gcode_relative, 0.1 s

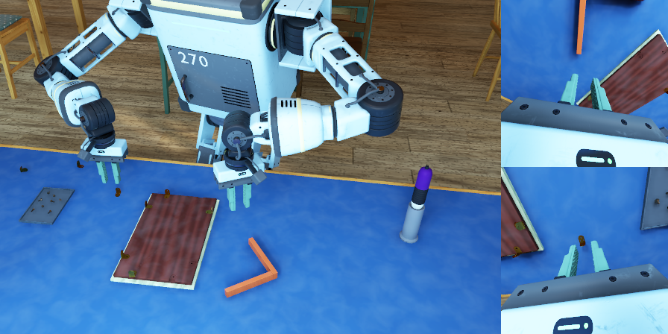R 386 -180 62, 0 0 -100, 33 -94 0, 26. L 398 230 122, 0 0 -100, 70 -71 0, 26. Base. Camera 1200 628 878, -74 -34 -59, -42 91 0

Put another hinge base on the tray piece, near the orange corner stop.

T1 G91 G1 X-3.2 Y-0.4 Z-2.4 A0.4 B-0.3 C1.9 S26.0
